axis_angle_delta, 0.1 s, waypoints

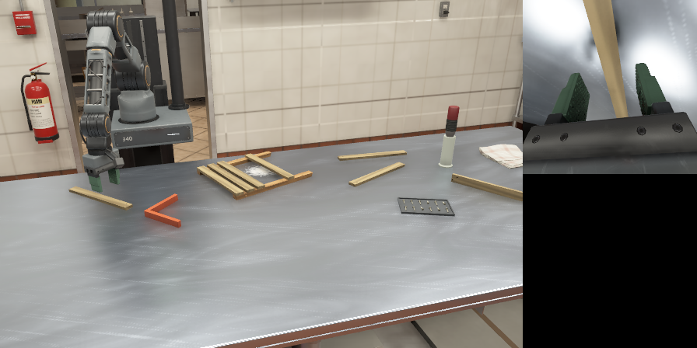R 510 -112 63, 1 -1 -100, 69 -72 1, 58. Base. Camera 1878 52 638, -89 22 -40, 25 97 -2

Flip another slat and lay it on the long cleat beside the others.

position: 1.7 1.6 -0.4; rotation: -0.36 0.93 0.11 0.1
base: 0.0 0.0 0.0
